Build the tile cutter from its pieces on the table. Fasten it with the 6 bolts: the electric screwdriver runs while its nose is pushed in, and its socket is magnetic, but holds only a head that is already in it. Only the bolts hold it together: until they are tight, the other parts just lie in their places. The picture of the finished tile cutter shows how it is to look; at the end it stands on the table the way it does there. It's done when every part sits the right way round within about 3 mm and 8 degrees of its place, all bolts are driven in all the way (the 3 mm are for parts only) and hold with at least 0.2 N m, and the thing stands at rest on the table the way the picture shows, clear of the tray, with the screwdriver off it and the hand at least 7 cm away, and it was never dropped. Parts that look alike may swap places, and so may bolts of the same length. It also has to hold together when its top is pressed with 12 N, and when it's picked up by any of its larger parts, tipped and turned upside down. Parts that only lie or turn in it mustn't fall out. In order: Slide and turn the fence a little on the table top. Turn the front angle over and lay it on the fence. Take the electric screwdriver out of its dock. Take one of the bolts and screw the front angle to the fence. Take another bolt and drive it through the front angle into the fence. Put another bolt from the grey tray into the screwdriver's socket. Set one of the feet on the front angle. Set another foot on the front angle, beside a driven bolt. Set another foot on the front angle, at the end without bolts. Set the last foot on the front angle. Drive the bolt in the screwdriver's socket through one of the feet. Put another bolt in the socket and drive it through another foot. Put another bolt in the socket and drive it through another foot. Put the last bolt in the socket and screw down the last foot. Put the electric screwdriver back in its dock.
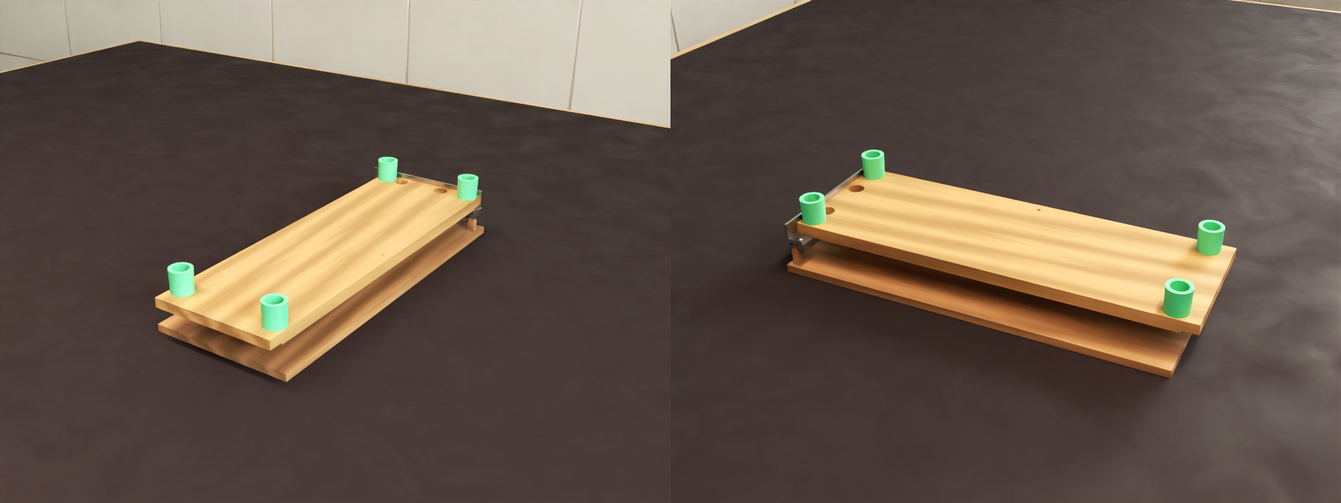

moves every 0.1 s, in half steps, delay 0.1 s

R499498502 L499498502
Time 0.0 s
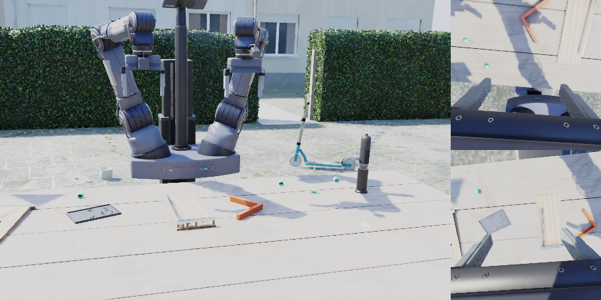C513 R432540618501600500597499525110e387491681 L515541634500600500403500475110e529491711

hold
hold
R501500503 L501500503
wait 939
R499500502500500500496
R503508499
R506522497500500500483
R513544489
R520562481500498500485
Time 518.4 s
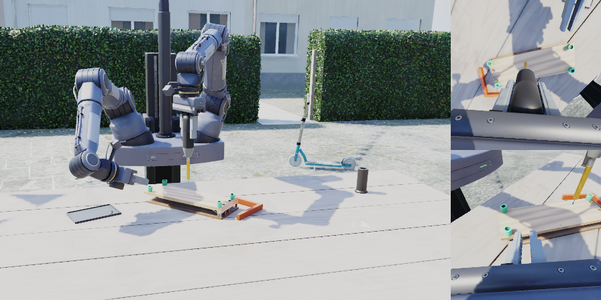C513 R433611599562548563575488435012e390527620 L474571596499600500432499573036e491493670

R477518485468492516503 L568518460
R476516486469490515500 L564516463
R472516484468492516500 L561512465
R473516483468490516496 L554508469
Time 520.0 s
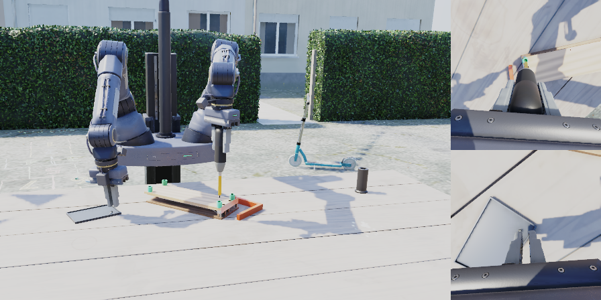C513 R411626584505600505597497475010e407507632 L497577581499600500432500573036e498505659

R492504498492496507500
hold
hold
R499498502
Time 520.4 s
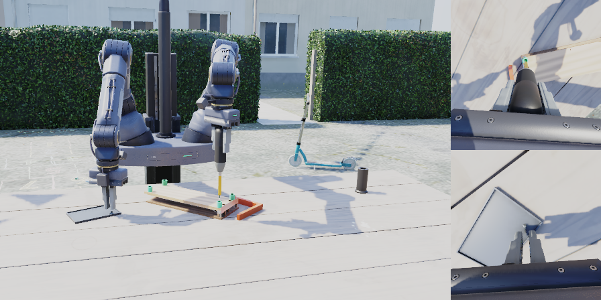C513 R409627583500600500597500477010e408507633 L497577581499600500432500573036e498505659

hold
hold
hold
hold
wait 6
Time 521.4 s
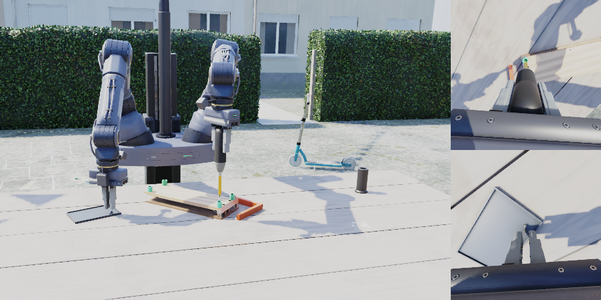C513 R409627583500600500597500477010e408507633 L497577581499600500432500573036e498505659

hold
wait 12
L499500502
L500506500
L500510500
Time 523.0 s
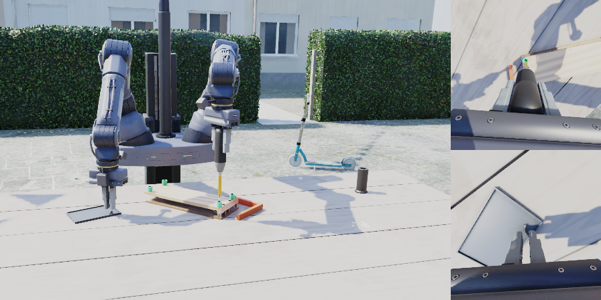C513 R409627583500600500597500477010e408507633 L497578581499600500432500573036e498506659

L500508500
L499508502
L500508504
L500506504
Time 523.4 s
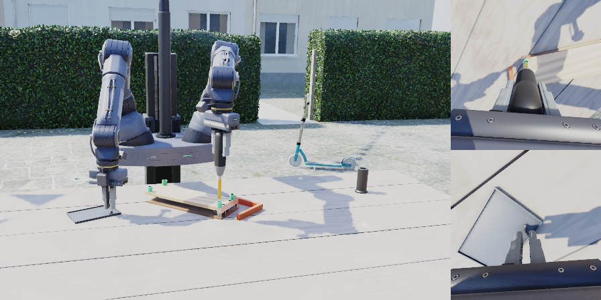C513 R409627583500600500597500477010e408507633 L497581581499600500432500573036e498506658

L501504503
L501504503
hold
L500498504
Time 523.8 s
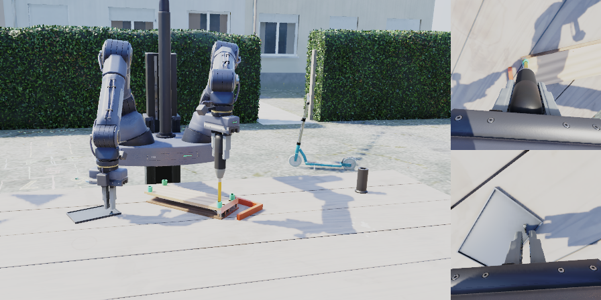C513 R409627582500600500597500477010e408507633 L497583581499600500432500573036e498507658

hold
hold
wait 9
L501498503
hold
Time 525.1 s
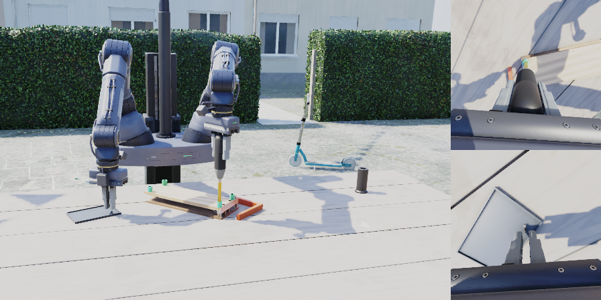C513 R409627583500600500597500477010e408507633 L497583581499600500432500573036e498507658

L501498503
L501498503
L503500504
L503500504
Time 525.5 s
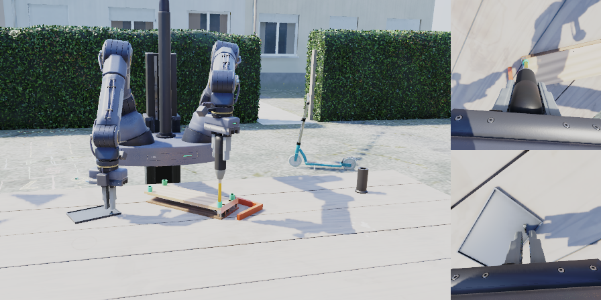C513 R409627583500600500597500477010e408507633 L497584581499600500432500573036e499507658

L503500504
L501500503
L499500502
L498500503
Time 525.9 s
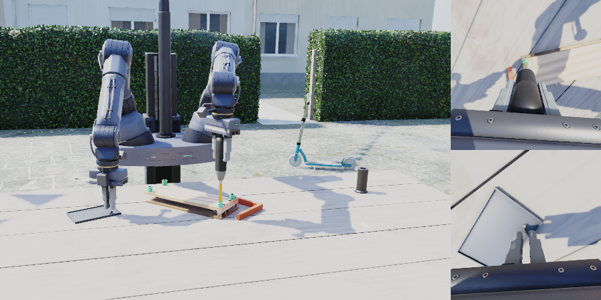C513 R409627583500600500597500477010e408507633 L497584581499600500432500573036e499507658

hold
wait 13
L501502503
L501504503
L499506502
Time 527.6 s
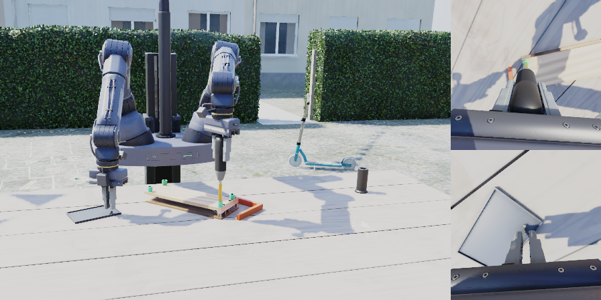C513 R409627583500600500597500477010e408507633 L497584581499600499432500573036e499507658

L499506502
hold
L501506503
L501506503
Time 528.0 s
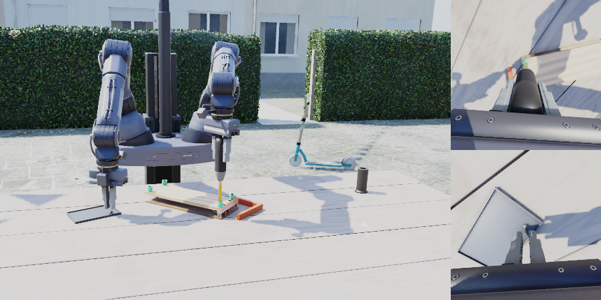C513 R409627583500600500597500477010e408507633 L497585581499600500432500573036e499507658

hold
hold
hold
hold
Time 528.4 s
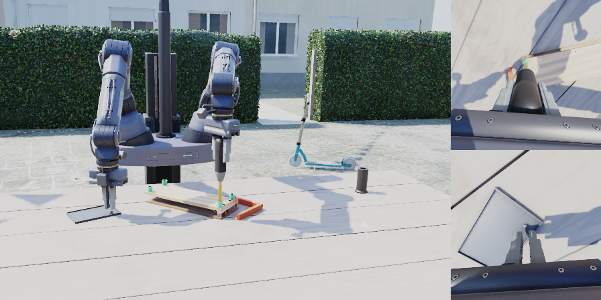C513 R409627583500600500597500477010e408507633 L497585581499600499432500573036e499507658

L501506503
hold
L501506503
L501506503
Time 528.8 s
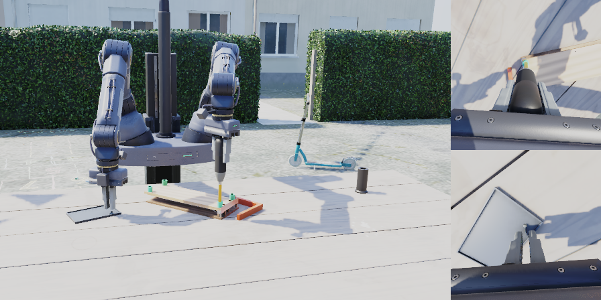C513 R409627583500600500597500477010e408507633 L497585581499600499432500573036e499507658

hold
L501508503
hold
hold
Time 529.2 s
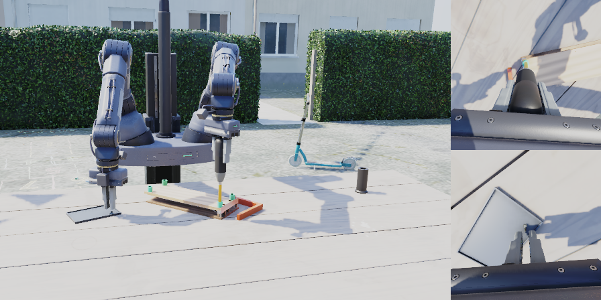C513 R409627583500600500597500477010e408507633 L497586581499600499432500573036e499507658

hold
L501506503
L501508503
hold
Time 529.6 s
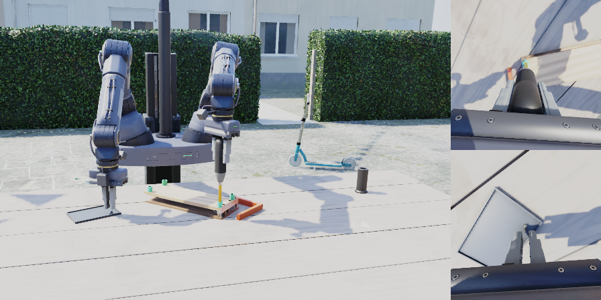C513 R409627583500600500597500477010e408507633 L497586581499600499432500573036e499507658

hold
hold
hold
L501508503
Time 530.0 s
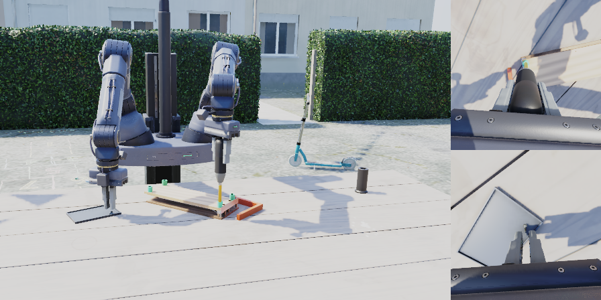C513 R409627583500600500597500477010e408507633 L497586581499600499432500573036e499507658

hold
hold
hold
hold
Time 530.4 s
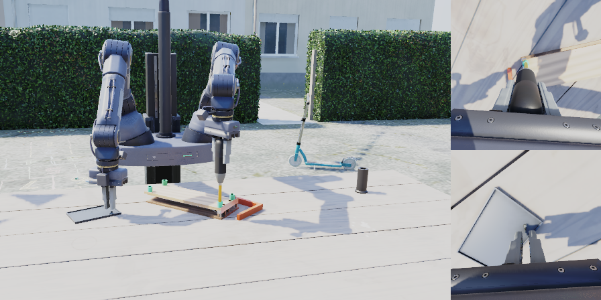C513 R409627583500600500597500477010e408507633 L497586581499600499432500573036e499507658

hold
L501508503
hold
hold
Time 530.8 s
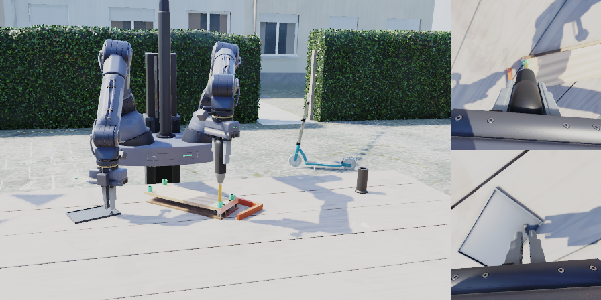C513 R409627583500600500597500477010e408507633 L497586581499600499432500573036e499507658

hold
hold
hold
L501508503
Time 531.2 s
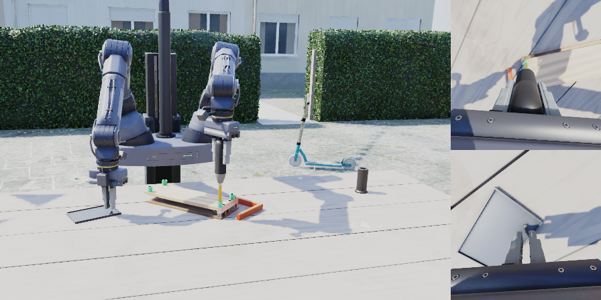C513 R409627583500600500597500477010e408507633 L497586581499600499432500573036e499507658

hold
hold
hold
hold
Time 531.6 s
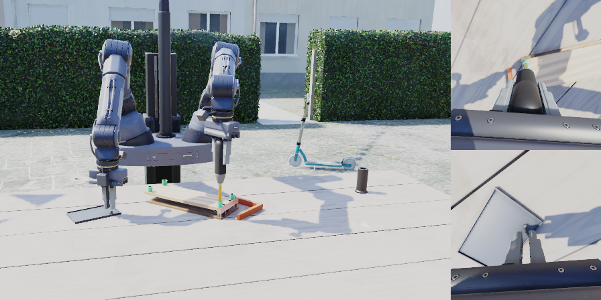C513 R409627583500600500597500477010e408507633 L497587581499600499432500573036e499507658

hold
hold
L501508503
hold
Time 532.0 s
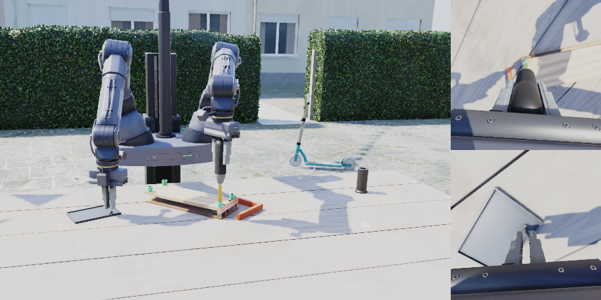C513 R409627583500600500597500477010e408507633 L497587581499600499431500573036e499507658

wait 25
R501498503500500500490
R503502506
R506508510
R506512510
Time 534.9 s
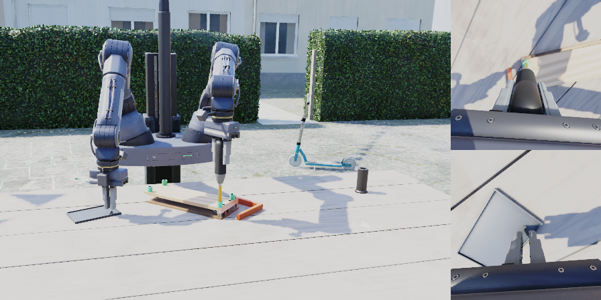C513 R410628584500600500597500477001e408507632 L497587581499600499432500573036e499507658

R502512508
R501510507
R500508504
R498504508
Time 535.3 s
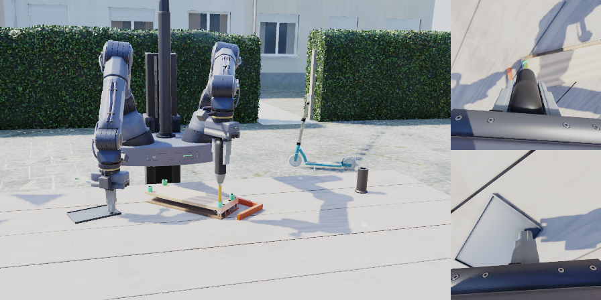C513 R410630585500600500597500477000e409508632 L497587581499600499432500573036e499507658

R496502511
R494502515
R492502518
R492502518
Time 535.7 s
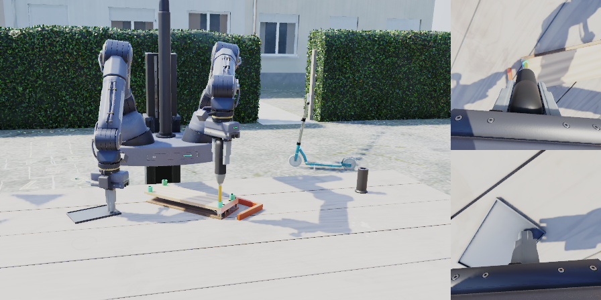C513 R409630587501600500597499477000e408507633 L497587581499600499432500573036e499507657

R493502517
R494500515
R494496510500500500514
R496486500500500500508
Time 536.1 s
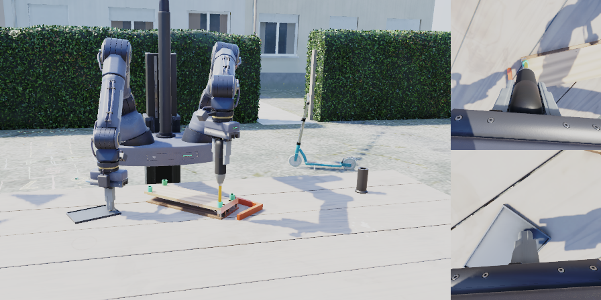C513 R407630590501600500597499477000e407505634 L497587581499600499432500573036e499508657

R498478487500500500510
R499478481
R500484479
R500492488
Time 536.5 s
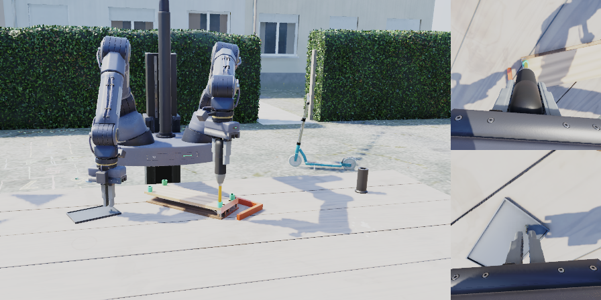C513 R407626586501600500597499477010e406505634 L497587581499600499432500573036e499508657

hold
hold
R500498500
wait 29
R501500503500502500500
